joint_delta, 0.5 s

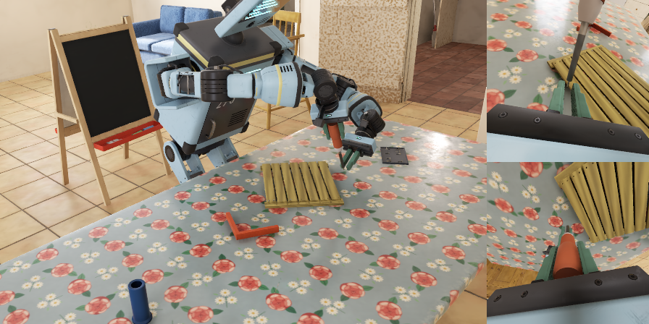R joints 130 18 -101 72 -59 69 108, 589 -13 222, -4 42 -91, -87 -47 -18, 34. L joints 85 36 -68 81 -64 50 -66, 581 71 79, 8 -86 -50, -100 -9 0, 13. Torso joints 388. Base. Camera 1414 -1212 810, -66 62 -43, 70 71 -4

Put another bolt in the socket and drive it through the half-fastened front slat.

R514537469565463521530466 L567575415520458545799499 T512
